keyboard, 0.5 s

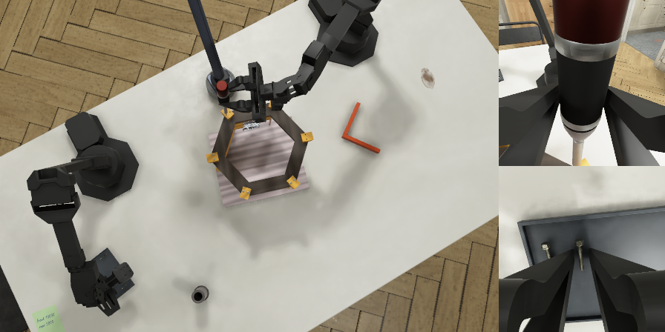R -427 1399 -123, 0 100 0, -60 0 80, 12. L -62 1070 379, -95 31 -7, -8 1 100, 30. Camera 1414, 0 98 19, 100 0 0

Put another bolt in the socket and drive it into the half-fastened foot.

L> d2 f2 w1 j1 x5
